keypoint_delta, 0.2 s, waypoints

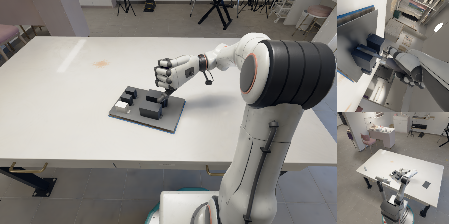R -68 427 556, -88 23 43, -45 -4 -89, 0, tips 93 135 113, 30 50 105, 8 47 83, -16 49 84, -40 55 69. Base. Head 0 50. Camera 592, 0 77 64, 100 0 0

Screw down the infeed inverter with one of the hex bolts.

R500500501501503500501502500t498500501i500501495m500502498r499503497l500500500
